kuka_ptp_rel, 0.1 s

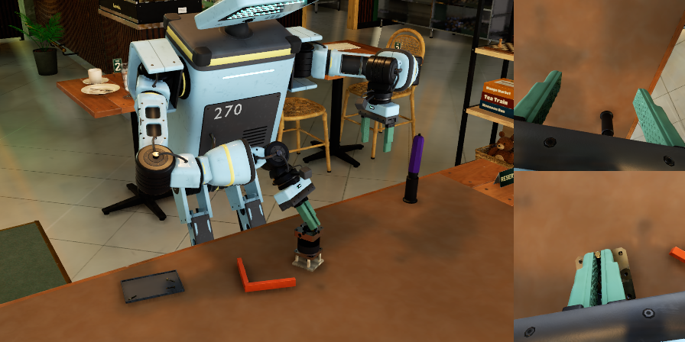R joints 81 26 -86 111 33 -71 65, 493 -13 128, 53 28 -80, 41 -91 -5, 6. L joints 103 51 -73 114 91 -103 -27, 437 238 288, 0 0 -100, -100 0 0, 80. Torso joints 465. Camera 1559 -826 870, -78 47 -40, 52 86 -1

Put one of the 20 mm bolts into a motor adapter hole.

R: GRIP(3.8)
